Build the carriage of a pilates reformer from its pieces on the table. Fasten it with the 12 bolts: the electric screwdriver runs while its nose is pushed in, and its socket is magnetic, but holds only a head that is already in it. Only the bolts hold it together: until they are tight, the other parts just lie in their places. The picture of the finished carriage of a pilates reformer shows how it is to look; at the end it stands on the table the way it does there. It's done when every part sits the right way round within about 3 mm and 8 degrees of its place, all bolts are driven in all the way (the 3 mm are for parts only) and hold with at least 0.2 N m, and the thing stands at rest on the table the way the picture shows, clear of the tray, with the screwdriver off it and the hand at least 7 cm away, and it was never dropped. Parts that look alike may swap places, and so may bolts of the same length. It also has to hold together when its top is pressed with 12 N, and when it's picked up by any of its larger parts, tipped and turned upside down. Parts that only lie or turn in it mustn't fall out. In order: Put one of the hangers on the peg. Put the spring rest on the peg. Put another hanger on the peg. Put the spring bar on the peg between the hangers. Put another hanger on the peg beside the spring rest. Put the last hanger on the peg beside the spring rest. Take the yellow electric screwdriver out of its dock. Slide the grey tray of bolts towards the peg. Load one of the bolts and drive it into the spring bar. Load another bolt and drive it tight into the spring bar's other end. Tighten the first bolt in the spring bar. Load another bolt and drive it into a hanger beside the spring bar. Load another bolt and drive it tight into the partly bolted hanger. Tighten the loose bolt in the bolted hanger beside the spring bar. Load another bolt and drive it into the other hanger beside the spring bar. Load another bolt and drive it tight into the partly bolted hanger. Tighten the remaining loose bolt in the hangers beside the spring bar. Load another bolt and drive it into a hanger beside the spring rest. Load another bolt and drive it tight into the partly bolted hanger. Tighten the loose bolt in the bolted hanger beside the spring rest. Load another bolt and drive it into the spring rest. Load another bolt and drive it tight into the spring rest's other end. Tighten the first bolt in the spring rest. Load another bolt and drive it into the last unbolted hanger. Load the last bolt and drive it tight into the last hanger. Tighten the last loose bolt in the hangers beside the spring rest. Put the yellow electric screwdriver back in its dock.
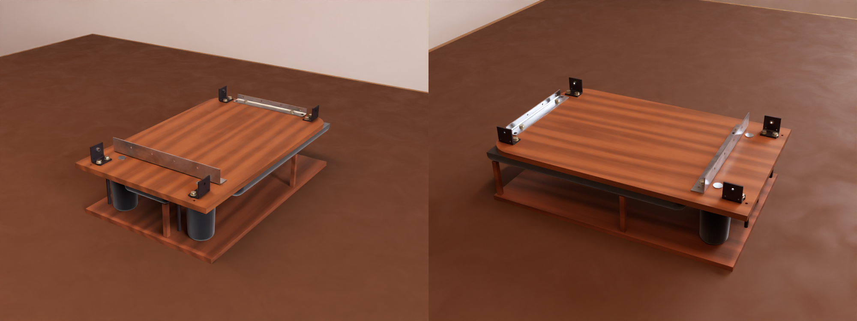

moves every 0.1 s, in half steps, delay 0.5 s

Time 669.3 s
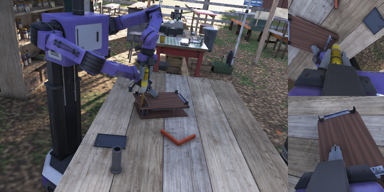C526 R535650558573567515518501402001e451581486 L511610524500600497412499453034e520535606

hold
hold
hold
hold
hold
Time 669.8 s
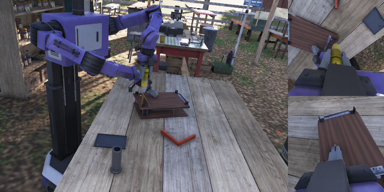C526 R535650558573566515519501402001e451581486 L511610524500600497411499453034e520536606

hold
hold
hold
hold
hold
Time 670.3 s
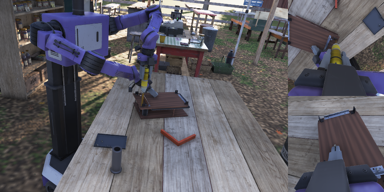C526 R535650558573566515519501402001e451581486 L511610524500600497411499453034e520536606

hold
hold
hold
hold
hold
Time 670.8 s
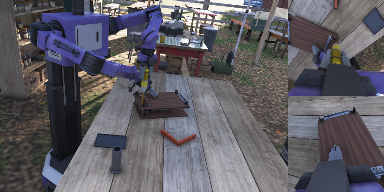C526 R535650558573566515519501402001e451581486 L511610524500600497411499453034e520536606

hold
hold
hold
hold
hold
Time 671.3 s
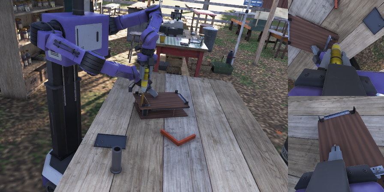C526 R535650558573566515519501402001e451581486 L511610524500600497411499453034e520536606

hold
hold
hold
hold
hold
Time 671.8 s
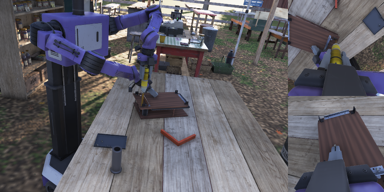C526 R535650558573566515519501402001e451581486 L511610524500600497411499453034e520536606

hold
hold
hold
hold
hold
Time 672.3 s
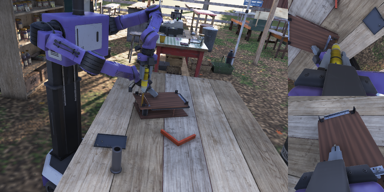C526 R535650558573566515519501402001e451581486 L511610524500600497411499453034e520536606

hold
hold
hold
hold
L501506502
